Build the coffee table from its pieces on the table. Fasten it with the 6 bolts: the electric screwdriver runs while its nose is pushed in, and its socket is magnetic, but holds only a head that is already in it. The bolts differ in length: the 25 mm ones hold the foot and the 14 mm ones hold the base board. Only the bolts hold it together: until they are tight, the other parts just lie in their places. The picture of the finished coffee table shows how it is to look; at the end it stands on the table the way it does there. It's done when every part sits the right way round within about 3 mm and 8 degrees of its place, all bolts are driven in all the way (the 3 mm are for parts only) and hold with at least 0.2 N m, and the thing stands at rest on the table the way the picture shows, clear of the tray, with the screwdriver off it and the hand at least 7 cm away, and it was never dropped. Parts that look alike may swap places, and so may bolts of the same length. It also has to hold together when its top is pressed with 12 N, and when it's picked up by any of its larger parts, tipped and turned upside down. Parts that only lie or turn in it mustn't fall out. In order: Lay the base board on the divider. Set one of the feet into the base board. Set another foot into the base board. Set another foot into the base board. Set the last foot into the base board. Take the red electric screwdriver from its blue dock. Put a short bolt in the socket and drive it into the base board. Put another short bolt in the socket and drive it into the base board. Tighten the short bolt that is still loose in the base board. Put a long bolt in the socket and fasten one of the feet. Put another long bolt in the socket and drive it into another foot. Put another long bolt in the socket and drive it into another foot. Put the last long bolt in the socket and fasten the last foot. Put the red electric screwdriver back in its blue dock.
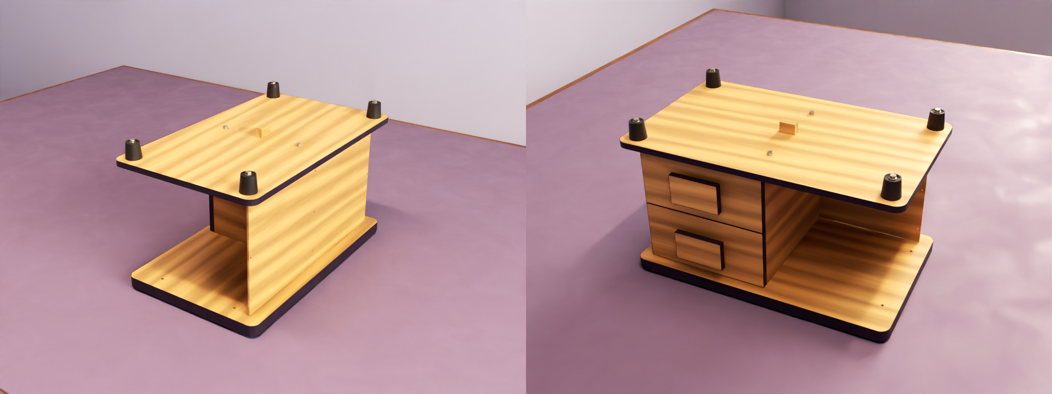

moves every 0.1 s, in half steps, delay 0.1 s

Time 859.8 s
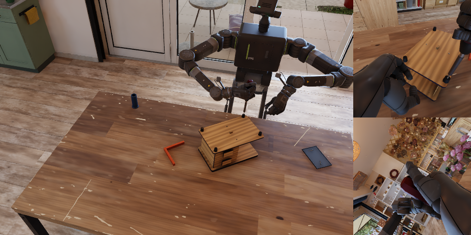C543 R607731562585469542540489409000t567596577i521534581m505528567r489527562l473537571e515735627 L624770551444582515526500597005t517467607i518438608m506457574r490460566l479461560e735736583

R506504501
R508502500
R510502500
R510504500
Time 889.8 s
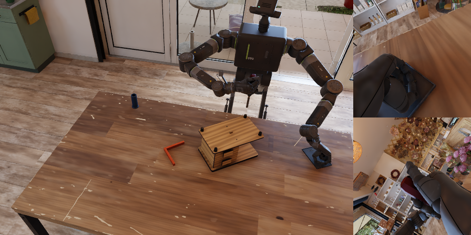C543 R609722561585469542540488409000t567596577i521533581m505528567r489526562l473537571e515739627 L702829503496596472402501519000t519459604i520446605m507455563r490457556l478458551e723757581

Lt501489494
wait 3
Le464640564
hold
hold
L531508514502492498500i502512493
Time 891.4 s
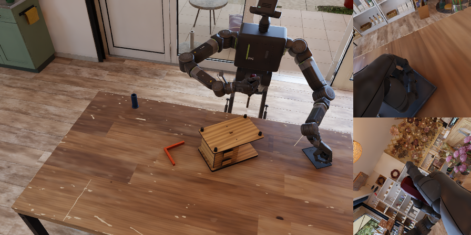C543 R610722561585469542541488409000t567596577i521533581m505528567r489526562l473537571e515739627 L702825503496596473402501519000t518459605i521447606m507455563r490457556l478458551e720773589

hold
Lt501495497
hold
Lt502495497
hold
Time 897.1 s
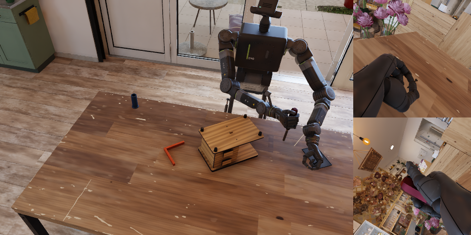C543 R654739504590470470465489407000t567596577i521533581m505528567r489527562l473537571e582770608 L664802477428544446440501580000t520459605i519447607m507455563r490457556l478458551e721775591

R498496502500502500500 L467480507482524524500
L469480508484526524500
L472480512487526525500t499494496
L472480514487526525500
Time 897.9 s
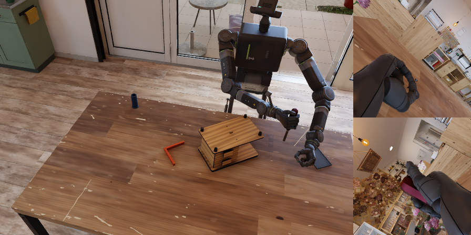C543 R654739504590469469464489407000t567596577i521533581m505528567r489527562l473537571e583771608 L652794483405506470470501595000t520459605i519447607m507455563r490457556l478458551e719775590

L472482534493526528500
L472478534493526528500e481508496
L476484533494522524500
L483488526497516517500
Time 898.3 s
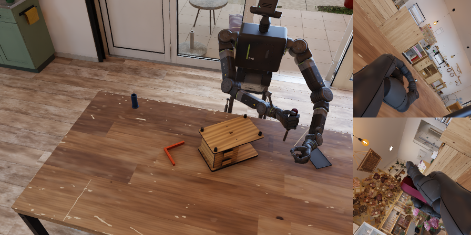C543 R654739504590469469464489407000t567596577i521533581m505528567r489527562l473537571e583771608 L646790490402487487487502599000t519459606i519447607m507455563r490457556l478458551e716776589

L489492516500508510500
L496494509499504504500
hold
hold
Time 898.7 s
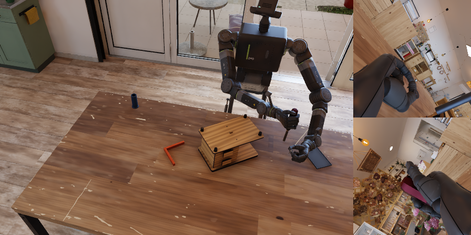C543 R654739504590469469464489407000t567596577i521533581m505528567r489527562l473537571e583771608 L645789492402482491491502600000t519459606i519447607m507455563r490457556l478458551e715776589

hold
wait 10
Li502508495
hold
hold
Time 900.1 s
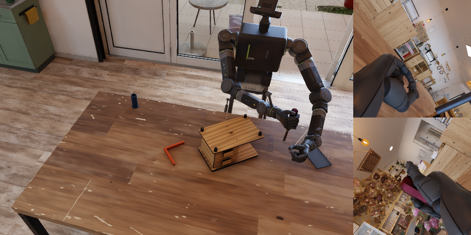C543 R654739504590469469464489407000t567596577i521533581m505528567r489527562l473537571e583771608 L645789492402482491491502600000t519459605i522447607m507455563r490457556l478458551e715776589

Li498507495
hold
hold
hold
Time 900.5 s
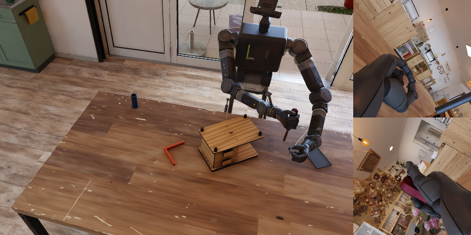C543 R654739504590469469464489407000t567596577i521533581m505528567r489527562l473537571e583771608 L645789492402482491491502600000t518459606i519447607m507455563r490457556l478458551e715776589

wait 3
L497496507
L493496516
L487496527
L482496540
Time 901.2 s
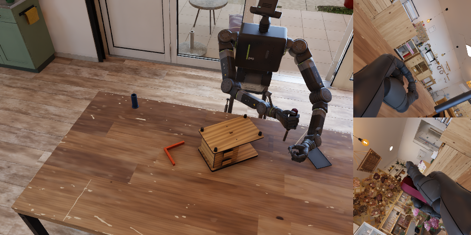C543 R654739504590469469464489407000t567596577i521533581m505528567r489527562l473537571e583771608 L644789495402482491491502600000t518459606i519447607m507455563r490457556l478458551e717777591

L479496549
L480498551
L483498546
L485498538
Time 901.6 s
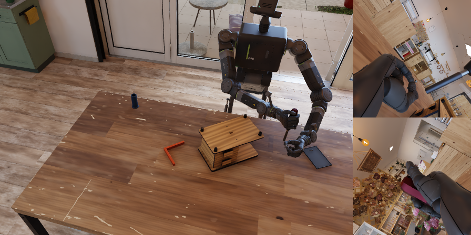C543 R654739504590469469464489407000t567596577i521533581m505528567r489527562l473537571e583771608 L641789504402483491491501600000t518459606i519447607m507455563r490457556l478458551e722782598

L491496526498500500500
L494496513
hold
hold
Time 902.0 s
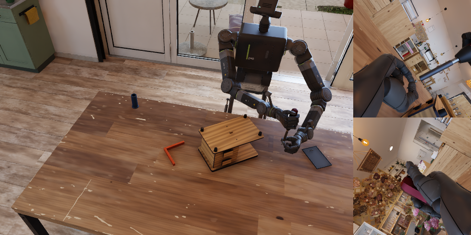C543 R654739504590469469464489407000t567596577i521533581m505528567r489527562l473537571e583771608 L639789508402482491491502600000t518459606i519447607m507455563r490457556l478458551e722783600

hold
L499496504
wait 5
Lt502494496
hold
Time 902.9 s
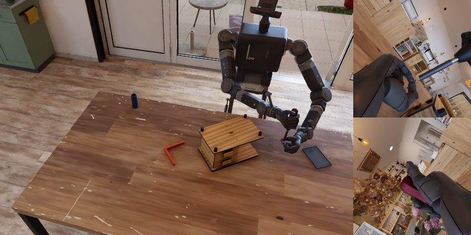C543 R654739504590469469464489407000t567596577i521533581m505528567r489527562l473537571e583771608 L639789508402482491491502600000t518459606i519447607m507455563r490457556l478458551e723783600

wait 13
Lt500494497
hold
hold
hold
hold
hold
hold
hold
hold
hold
hold
Lr500500501l501500501
L498494502m500501502r500501501
L499490504r500501502l501501502
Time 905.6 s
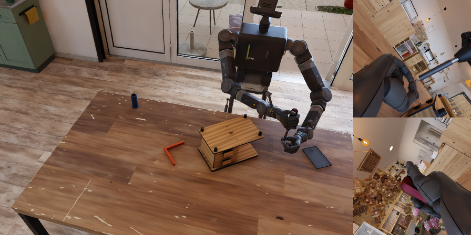C543 R654739504590469469464489407000t567596577i521533581m505528567r489527562l473537571e583771608 L639789508402482491491502600000t519459606i519447607m507455563r490457556l478458551e723783600

L499488504m500501503r500501502
L500490502l500501502
L500490502
L498490502
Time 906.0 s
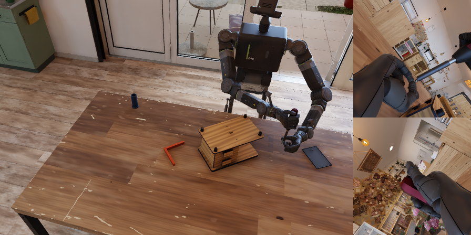C543 R654739504590469469464489407000t567596577i521533581m505528567r489527562l473537571e583771608 L640787508402482491491502600000t519459606i519447607m507456566r490458559l478460553e723782600

L496488503
R498498502 L496486503
L496486503
L497488505
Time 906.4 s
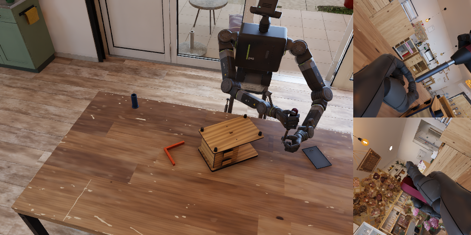C543 R654738504590470469464489407000t567596577i521533581m505528567r489526562l473537571e583771608 L639786508402482491491502600000t518459606i519447607m507456566r490458559l478460553e724782600

L497486505
L497486505
L495486503
L495488503
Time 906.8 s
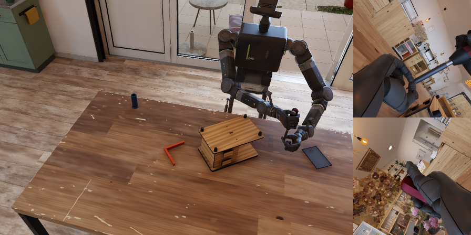C543 R654738504590470469464489407000t567596577i521533581m505528567r489526562l473537571e583770608 L639785508402482491491502600000t518459606i519447607m507456566r490458559l478460553e724782600

L496488503
L497488505
L497488505
hold
